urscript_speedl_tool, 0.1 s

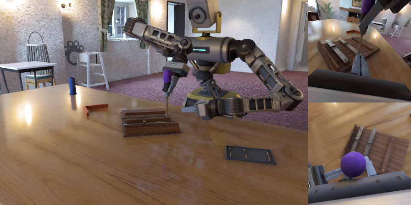R 56 236 1098, -39 85 -35, -66 0 75, 29. L 129 310 1041, -77 24 59, 62 7 78, 2. Base. Camera 1151, 0 26 97, 100 0 0

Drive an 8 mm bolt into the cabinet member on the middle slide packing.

speedl(in_tool([0.000, 0.000, 0.000, 0.00, 0.00, 0.00]), a=5) # right
rq_move(255) # right
speedl(in_tool([0.029, 0.014, 0.037, -0.01, 0.24, -0.19]), a=5) # left
rq_move(255) # left
set_base([0.000, 0.000, 0.00])
